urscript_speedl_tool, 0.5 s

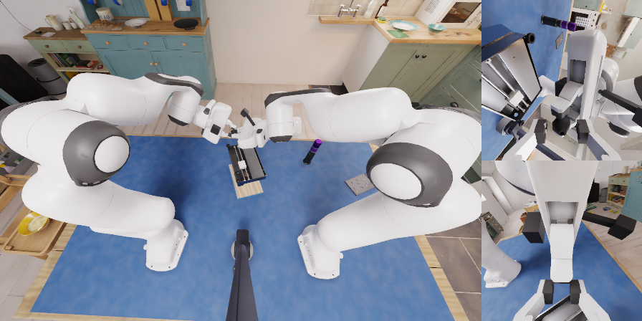R -25 582 537, -95 28 12, 19 24 95, 19. L -44 574 543, 90 34 -28, 39 -91 15, 35. Camera 901, 0 83 55, 100 0 0

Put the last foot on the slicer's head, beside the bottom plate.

speedl(in_tool([-0.036, -0.003, -0.046, 0.02, -0.14, 0.08]), a=5) # right
rq_move(211) # right
speedl(in_tool([0.001, -0.001, -0.080, 0.00, 0.00, 0.00]), a=5) # left
rq_move(145) # left
